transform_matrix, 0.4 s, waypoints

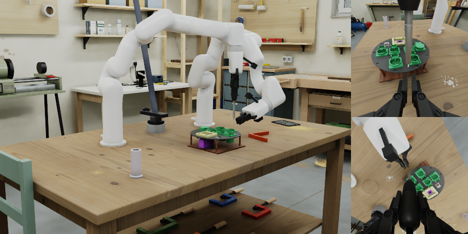R 437 118 291, 1 0 -100, 75 -66 1, 31. L 448 166 107, -23 -90 -37, -97 25 1, 8. Camera 1681 -1496 498, -70 69 -18, 70 72 0
right matrix: 0.658 0.753 0.007 0.437 0.753 -0.658 0.000 0.118 0.005 0.005 -1.000 0.291; gripper: 0.031
left matrix: -0.079 -0.969 -0.234 0.448 -0.366 0.246 -0.897 0.166 0.927 0.015 -0.374 0.107; gripper: 0.008

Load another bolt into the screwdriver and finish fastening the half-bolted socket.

right matrix: 0.658 0.753 0.006 0.453 0.753 -0.658 -0.001 0.063 0.003 0.005 -1.000 0.288; gripper: 0.000
left matrix: 0.307 -0.951 -0.025 0.445 -0.402 -0.106 -0.910 0.255 0.863 0.289 -0.415 0.104; gripper: 0.009
